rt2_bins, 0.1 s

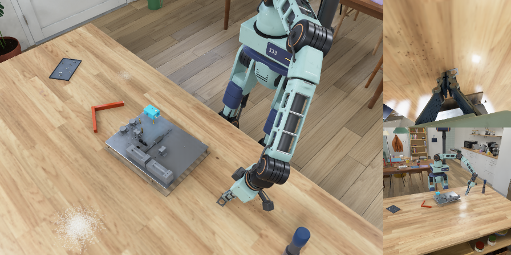R 549 270 785, 6 -40 -91, 99 14 0, 1. Base. Camera 1017 589 1765, -45 -48 -75, -72 69 0

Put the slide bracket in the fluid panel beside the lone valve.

0 128 128 130 128 128 128 255 128 128 128
